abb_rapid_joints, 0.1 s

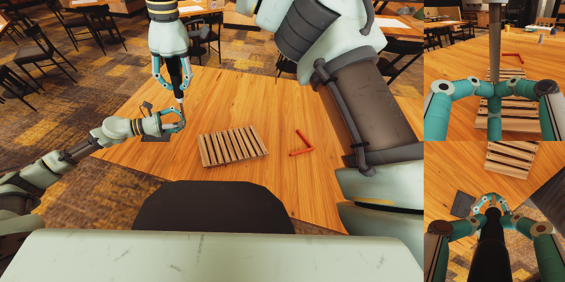R joints 111 -6 -83 67 -117 126 34, 475 111 361, 1 2 -100, -100 4 -1, 22, tips 0 -20 146, 14 8 146, -19 11 146. L joints 36 57 -49 112 -53 33 -143, 478 113 205, 31 -95 -9, -81 -31 50, 0, tips 0 7 133, 6 -5 133, -7 -4 133. Torso joints 333. Base. Camera 99 4 598, 58 1 -81, 2 -100 0
T_ROB_R: MoveAbsJ [111.4,-5.7,-82.9,67.3,-116.9,125.8,34.2], vmax, fine, tool0;
T_ROB_R: g_MoveTo 22.2;
T_ROB_R: Set_thumb [0.0,-19.6,146.2];
T_ROB_R: Set_index [13.9,8.2,145.9];
T_ROB_R: Set_middle [-18.5,11.1,145.9];
T_ROB_L: MoveAbsJ [35.6,56.9,-49.0,112.4,-52.6,32.9,-142.6], vmax, fine, tool0;
T_ROB_L: g_MoveTo 0.0;
T_ROB_L: Set_thumb [0.0,7.0,132.5];
T_ROB_L: Set_index [6.3,-4.6,132.5];
T_ROB_L: Set_middle [-7.4,-4.2,132.7];
Set_torso [332.8];
Set_base [0.0,0.0,0.0];

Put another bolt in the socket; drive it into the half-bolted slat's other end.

T_ROB_R: MoveAbsJ [111.4,-5.7,-83.0,67.3,-116.9,125.9,34.2], vmax, fine, tool0;
T_ROB_R: g_MoveTo 7.5;
T_ROB_R: Set_thumb [-2.0,2.3,134.2];
T_ROB_R: Set_index [-4.1,-1.9,134.9];
T_ROB_R: Set_middle [6.7,-6.3,128.4];
T_ROB_L: MoveAbsJ [35.2,56.9,-48.7,112.4,-52.4,33.1,-143.1], vmax, fine, tool0;
T_ROB_L: Set_thumb [0.0,1.2,128.5];
T_ROB_L: Set_index [-0.6,0.6,126.5];
T_ROB_L: Set_middle [0.7,-0.1,126.7];
Set_base [0.0,0.2,0.0];
